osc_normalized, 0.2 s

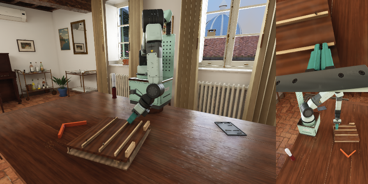R 340 75 61, 14 -59 -79, -97 -24 1, 6. Camera 928 534 406, -80 -55 -24, -57 82 -1

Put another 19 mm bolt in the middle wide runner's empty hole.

[0.000, 0.000, 0.000, 0.000, 0.000, 0.000, 0.92]
